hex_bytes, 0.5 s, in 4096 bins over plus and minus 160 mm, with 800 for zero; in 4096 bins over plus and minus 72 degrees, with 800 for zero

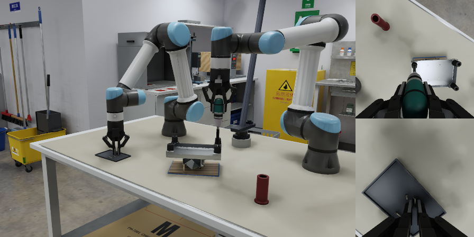R -289 475 1423, 0 100 0, 98 0 19, 8. L 160 221 1199, -1 100 0, -98 -1 19, 35. Camera 503, 0 22 98, 100 0 0

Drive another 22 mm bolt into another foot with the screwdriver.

7FF7FD7FC800800800FFF81480084C800800800B46
